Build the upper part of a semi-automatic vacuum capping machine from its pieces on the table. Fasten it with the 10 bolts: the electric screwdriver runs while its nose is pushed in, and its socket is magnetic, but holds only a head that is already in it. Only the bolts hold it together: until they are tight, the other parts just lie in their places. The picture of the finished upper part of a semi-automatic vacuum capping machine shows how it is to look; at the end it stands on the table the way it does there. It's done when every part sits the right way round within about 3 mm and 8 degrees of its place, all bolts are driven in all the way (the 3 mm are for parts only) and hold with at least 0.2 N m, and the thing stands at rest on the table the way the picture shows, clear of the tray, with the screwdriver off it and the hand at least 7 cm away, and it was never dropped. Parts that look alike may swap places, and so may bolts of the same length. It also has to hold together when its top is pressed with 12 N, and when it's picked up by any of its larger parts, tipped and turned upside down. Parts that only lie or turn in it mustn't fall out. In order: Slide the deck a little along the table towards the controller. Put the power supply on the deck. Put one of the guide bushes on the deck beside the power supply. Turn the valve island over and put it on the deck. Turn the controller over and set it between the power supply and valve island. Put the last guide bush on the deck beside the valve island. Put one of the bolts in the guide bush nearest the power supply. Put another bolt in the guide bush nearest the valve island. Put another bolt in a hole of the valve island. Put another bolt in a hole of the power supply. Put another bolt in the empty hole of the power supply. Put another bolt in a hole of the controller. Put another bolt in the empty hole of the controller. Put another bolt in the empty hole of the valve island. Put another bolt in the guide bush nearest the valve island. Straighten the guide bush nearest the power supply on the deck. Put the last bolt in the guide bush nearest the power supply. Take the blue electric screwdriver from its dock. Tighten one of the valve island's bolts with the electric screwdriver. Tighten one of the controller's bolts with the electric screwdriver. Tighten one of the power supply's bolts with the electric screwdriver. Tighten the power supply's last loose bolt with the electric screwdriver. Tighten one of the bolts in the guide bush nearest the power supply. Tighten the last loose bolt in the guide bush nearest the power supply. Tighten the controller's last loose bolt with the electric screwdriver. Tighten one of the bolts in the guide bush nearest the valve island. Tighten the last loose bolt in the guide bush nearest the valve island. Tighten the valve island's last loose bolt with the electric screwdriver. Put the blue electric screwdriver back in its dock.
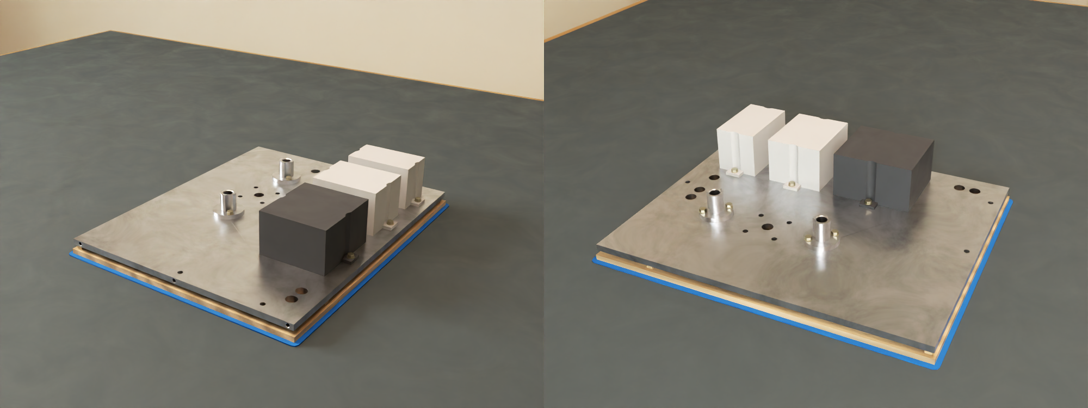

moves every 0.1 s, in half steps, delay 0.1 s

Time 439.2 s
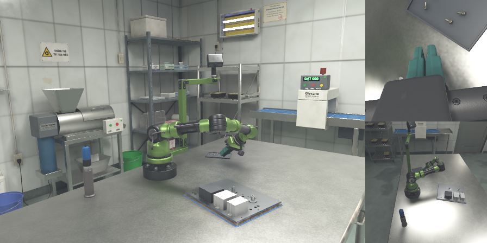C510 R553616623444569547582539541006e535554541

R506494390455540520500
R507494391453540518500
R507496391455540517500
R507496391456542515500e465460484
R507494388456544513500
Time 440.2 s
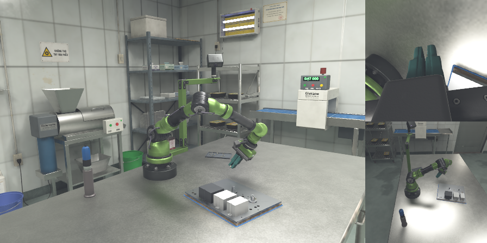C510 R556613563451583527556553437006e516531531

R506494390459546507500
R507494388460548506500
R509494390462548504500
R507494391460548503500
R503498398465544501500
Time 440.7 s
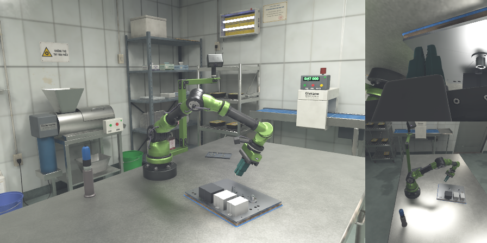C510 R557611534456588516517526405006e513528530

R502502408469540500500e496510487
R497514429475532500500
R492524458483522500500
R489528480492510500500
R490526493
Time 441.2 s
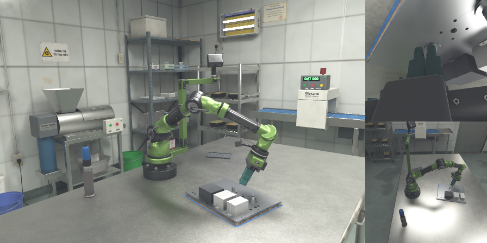C510 R557613514458591508485502401006e512530528

R492518500499500499500
R496510501
hold
hold
hold
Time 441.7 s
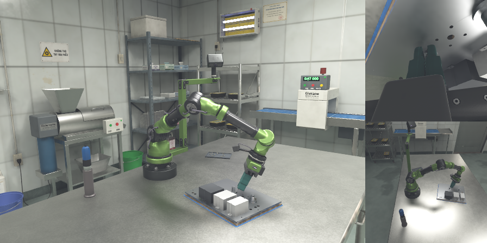C510 R555618512459591506483499402006e511531526

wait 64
R499500499
R496502499
R494502500
R492504500
R492504500500502500500
R494504500
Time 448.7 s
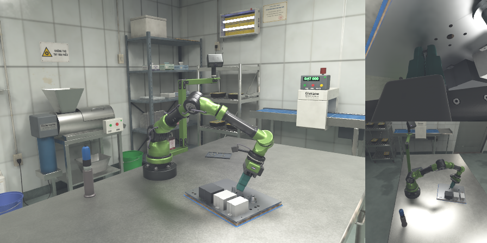C510 R554618512459591506482499402006e511530526

R499504501
R500504500
hold
R503502500
R501502501
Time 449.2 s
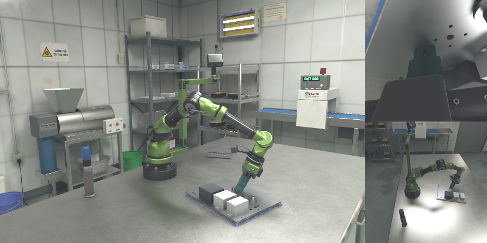C510 R553619512459591507482499402006e510530526

R499502501
R497500500
R500500497
hold
R500504500
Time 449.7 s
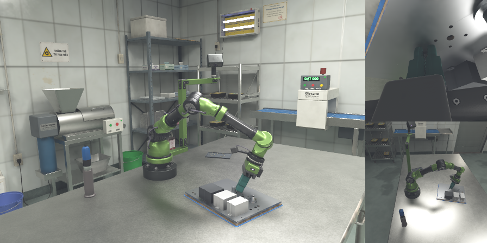C510 R553619512459591507482499402006e510531526

hold
hold
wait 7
R500502500500500500514
R500502500500500500506
hold
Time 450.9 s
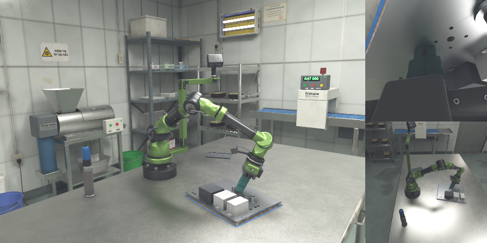C510 R553620512459591507482499402006e511531526

hold
hold
hold
R500500500
hold
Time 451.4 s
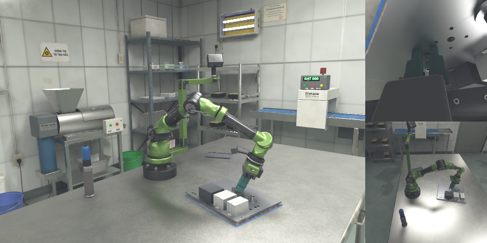C510 R553620512459591507482499402012e511531526

hold
hold
hold
hold
hold
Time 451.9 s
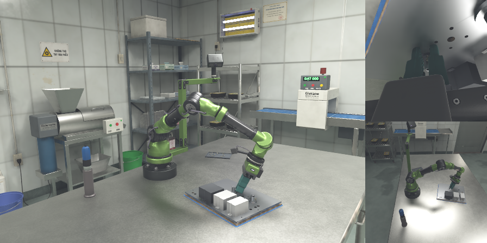C510 R553620512459591507482499402012e511531526

hold
hold
hold
hold
hold
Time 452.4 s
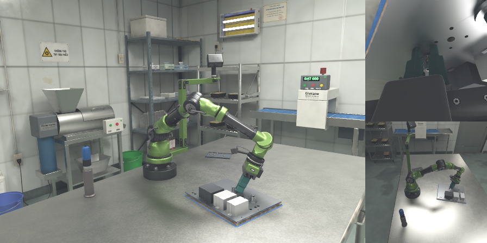C510 R553620512459591507482499402012e511531526

hold
hold
hold
hold
hold
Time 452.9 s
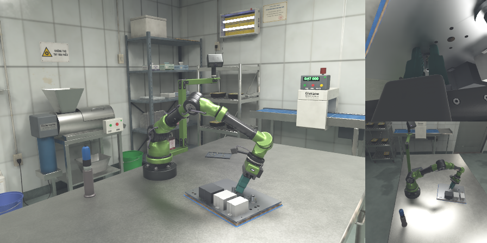C510 R553620512459591507482499402012e511531526

hold
hold
hold
hold
hold
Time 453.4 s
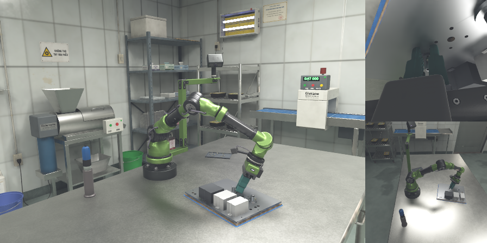C510 R553620512459591507482499402012e511531526

hold
hold
hold
hold
hold
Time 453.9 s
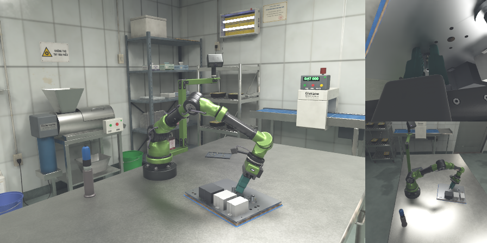C510 R553620512459591507482499402012e511531526

hold
hold
hold
hold
hold
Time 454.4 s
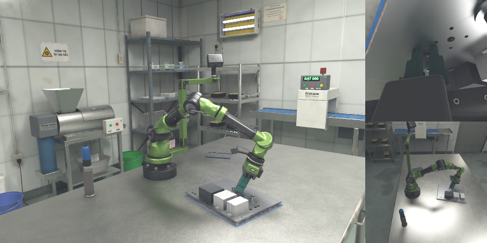C510 R553620512459591507482499402012e511531526

hold
hold
hold
hold
hold
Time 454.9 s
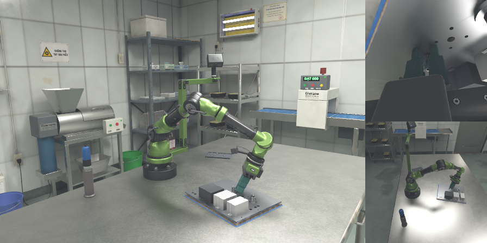C510 R553620512459591507482499402012e511531526

hold
hold
hold
hold
hold
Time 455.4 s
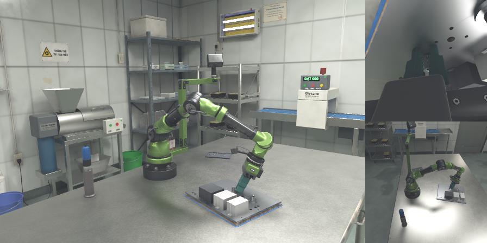C510 R553620512459591507482499402012e511531526

hold
hold
hold
hold
hold
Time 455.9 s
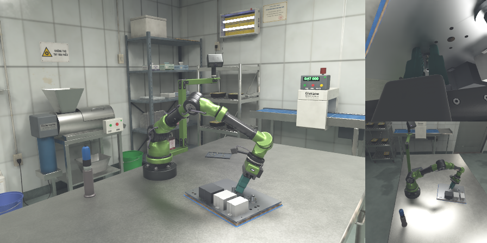C510 R553620512459591507482499402012e511531526

hold
hold
hold
hold
hold
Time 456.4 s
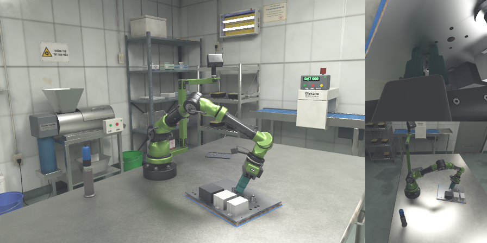C510 R553620512459591507482499402012e511531526

hold
hold
hold
hold
hold
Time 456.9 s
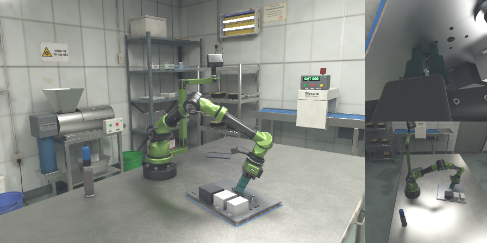C510 R553620512459591507482499402012e511531526

hold
hold
hold
hold
hold
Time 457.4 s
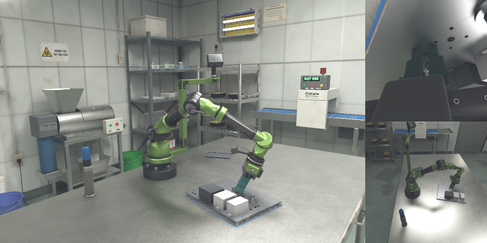C510 R553620512459591507482499402012e511531526

hold
hold
hold
hold
hold
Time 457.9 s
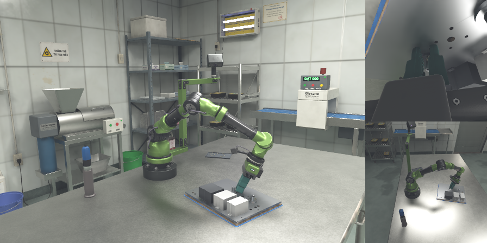C510 R553620512459591507482499402012e511531526

hold
hold
hold
hold
hold
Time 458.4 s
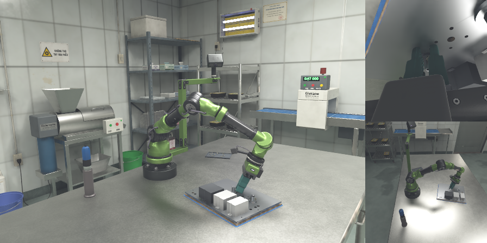C510 R553620512459591507482499402012e511531526

hold
hold
hold
hold
hold
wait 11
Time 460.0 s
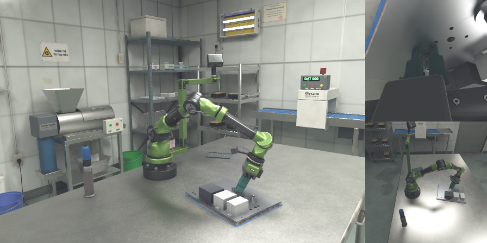C510 R553620512459591507482499402012e511531526

R499498499
R500492497500498500500
R503486497
R508476503501498501500
R511468511503496500500
R513468530508488497504
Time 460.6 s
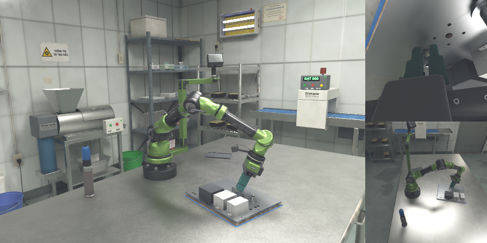C510 R554617512459591507483500401012e511530527

R510474555516480496500
R505482579523472494500e491484506
R504492598530464493500
R501498609531460492497
R498502615533458490500
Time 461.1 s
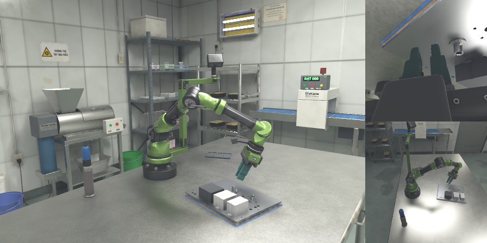C510 R556611528461591513504516401016e509526529

R500502616533458487500
R501502615533460487500e501506496
R501500615533460485500
R500500616533460485500
R500500616531460483500
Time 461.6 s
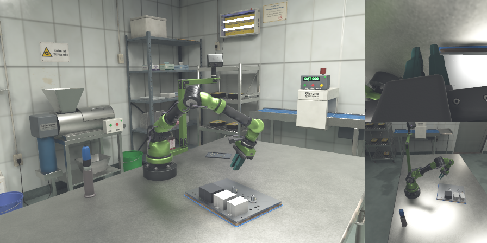C510 R557612559464590525543540419013e509525530

R501502617531460483500
R500502616531460480500e524528499
R500502616530460479500
R500500613530462479500
R498500615531462477500
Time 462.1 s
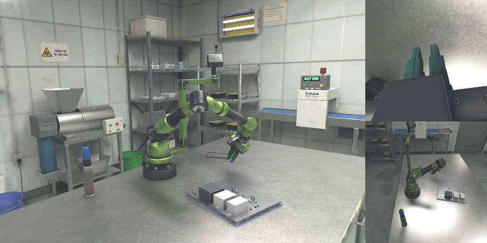C510 R557612590468587537575547454013e516531530

R498502615530462476500
R500502613528462475500
R501500615528462475500e544542527
R501500615530464473500
R501500615528464472500
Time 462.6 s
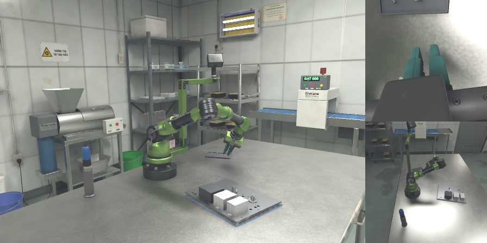C510 R557612621471583548594535496013e527540536

R500500613527466470500
R500504605526468472500
R503510591523472475500
R503518568517480480500
R501522541510490487500
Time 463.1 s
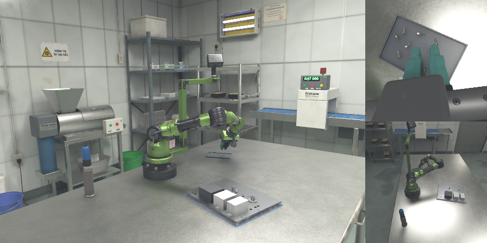C510 R557613649474577558595508532013e537549549

R503520520504496493500
R501512507
R501506501
R501504499500500500500
R501502499
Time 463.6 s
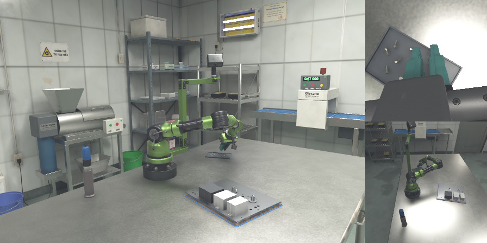C510 R557617655476576561593500537013e540553552

hold
hold
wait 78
R500500500501500501500
R500502500504500501500
R501506499510498504500e501536482
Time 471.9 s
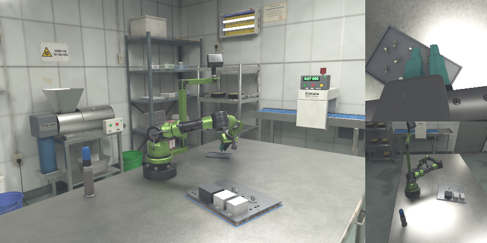C510 R557617655476575561593500537013e540554552

R500510497520496509500
R500514497524496510500
R500516497523496509500
R501512499517498506500
R501510499508498503500
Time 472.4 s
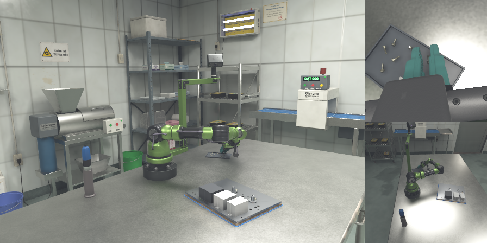C510 R558620655469562572592500540013e540567546

hold
R499504501
R500502500500500500487
hold
hold
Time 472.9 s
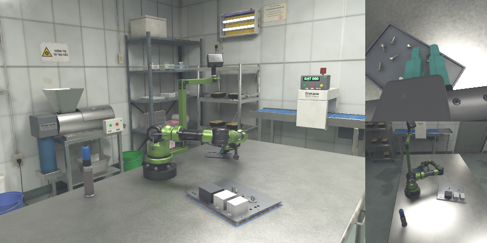C510 R558622654468560573591499540013e539571546

hold
hold
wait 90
R500498500
R499492496499502501500
R497484489497502503500
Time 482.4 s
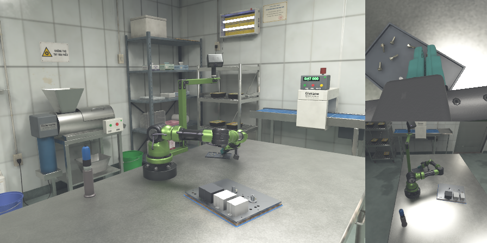C510 R558621654468560573592499540006e539571545

R497480472491504506500
R494482449483506508500
R490486422476510513500
R486492401470514515500
R485494391467518518500
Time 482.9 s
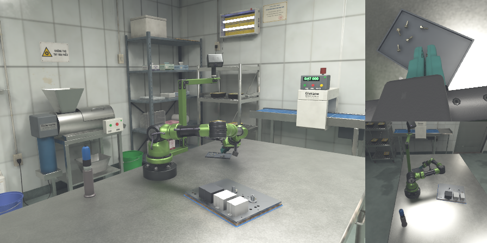C510 R556617641468567567594512533006e536562539

R486496390465518518500e456440459
R488496388466518517500
R488496385465520515500
R489496384463520514500
R489496384463520514500
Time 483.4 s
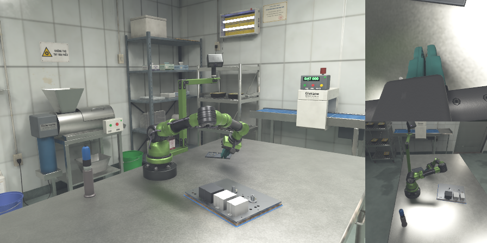C510 R552616611468581550594533508006e523545528

R489496384465522513500
R489496384465524510500e452450491
R489496384465524510500
R488494383465524510500
R485496383465524507500
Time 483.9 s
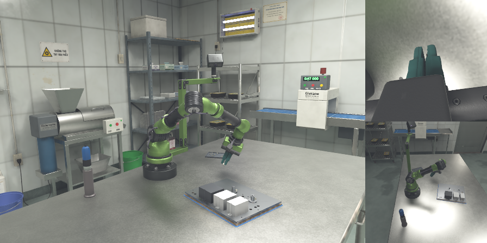C510 R549614581467590530589540477006e510530526

R483496384463524506500
R483494384465524504500e462464507
R483492384466524503500
R483494384465524501500
R483494384463524500500
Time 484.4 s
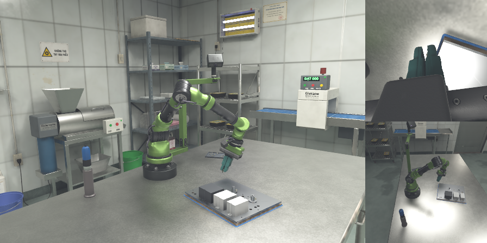C510 R544613550467594508578531446006e499519527

R485494385465526498500
R486494384466526497500e482488504
R488496391467524496500
R486502401470520496500
R486510421476516496500
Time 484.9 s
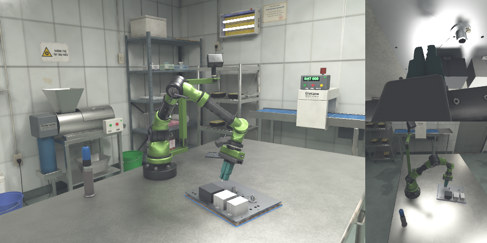C510 R539611520468594486563510423006e493514530

R487520445483510497500
R489526466490506499500
R490528484e500514483
R492520494
R496510499
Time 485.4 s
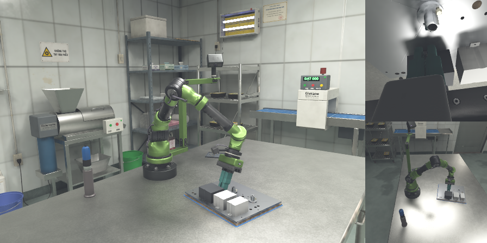C510 R536617509469592478557500418006e493516528

R499504499
hold
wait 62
R499500499
R496500499
R493502496
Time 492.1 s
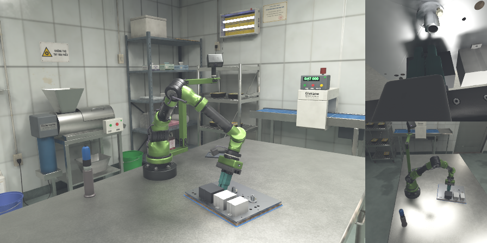C510 R535618508469592478557500418006e492517527

R492504494
R493506496
R497506497
hold
R500502500
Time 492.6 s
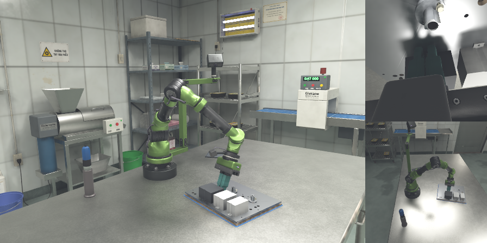C510 R534619507469592478557500418006e492517526

hold
hold
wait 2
R500502500
hold
R500502500
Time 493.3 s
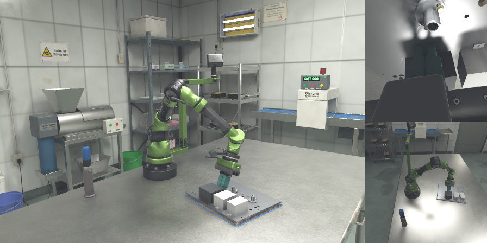C510 R534619507469592478557500418006e492517526

R500504500
hold
hold
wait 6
R500500500500500500514
R500500500500500500506
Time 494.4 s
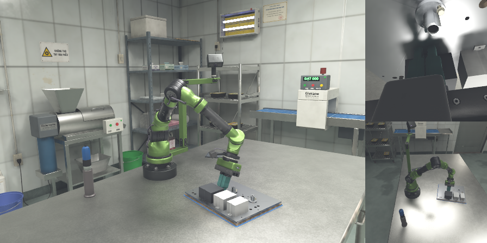C510 R534620507469592478557500418006e492518526

hold
hold
hold
hold
hold
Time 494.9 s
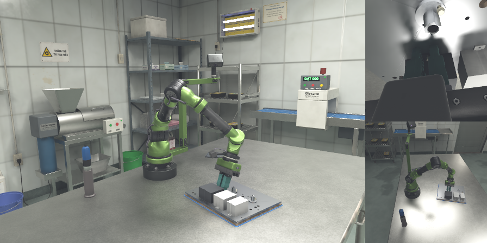C510 R534620507469592478557500418012e492518526

hold
hold
hold
hold
hold
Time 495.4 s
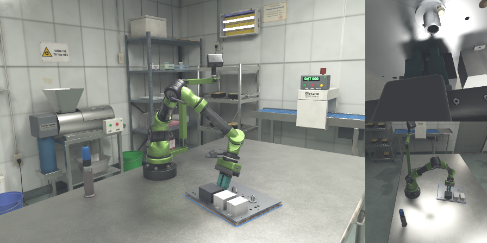C510 R534620507469592478557500418012e492518526

hold
hold
hold
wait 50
R499498501
R500492503
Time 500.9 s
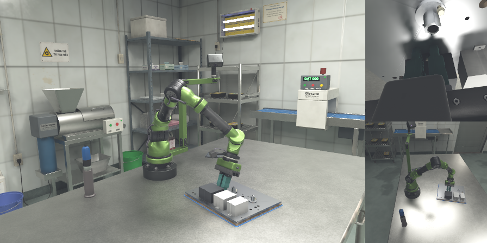C510 R534620507469592478557500418012e492518526

R504484504
R508476511
R511468520503498500504
R514468537508492503500
R514474559516486504500
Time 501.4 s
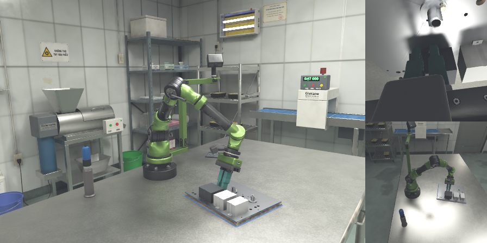C510 R535615510469593479558501418012e491515529

R514484582521480504500e501496507
R511494599527474504500
R511500608531472503500
R514504610531472503500
R518504612533472501500
